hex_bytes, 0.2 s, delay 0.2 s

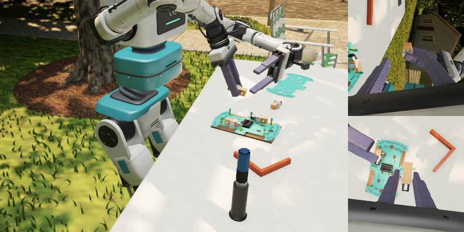R 211 462 1053, 38 92 -7, -43 11 -90, 32. L 288 453 1112, -72 18 -67, 1 -96 -27, 76. Base. Camera 658, -1 47 88, 100 1 0

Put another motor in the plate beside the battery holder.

8367379A876988C826FF27E26DA660AAD86585E573800800800
